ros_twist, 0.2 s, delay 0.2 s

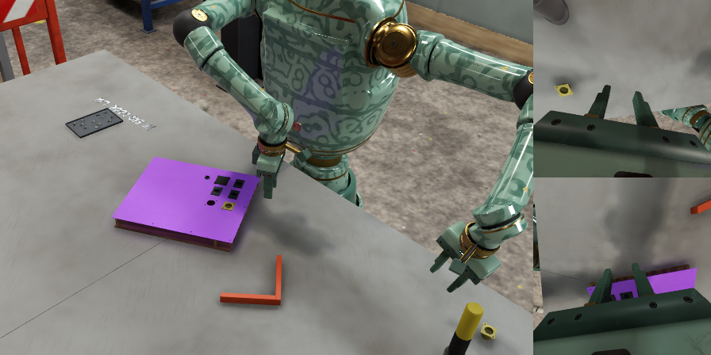R 354 114 87, -1 1 -100, 85 52 0, 35. L 317 581 118, 0 -27 -96, -16 -95 26, 40. Base. Camera 1137 834 972, -57 -53 -63, -71 71 4

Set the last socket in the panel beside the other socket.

right_twist: {linear: {x: 0.000, y: 0.000, z: 0.000}, angular: {x: 0.00, y: 0.00, z: 0.00}}
right_gripper: {position: 0.035}
left_twist: {linear: {x: -0.053, y: 0.202, z: -0.020}, angular: {x: 0.48, y: 0.05, z: 0.76}}
left_gripper: {position: 0.040}
cmd_vel: {linear: {x: 0.000, y: 0.000}, angular: {z: 0.00}}
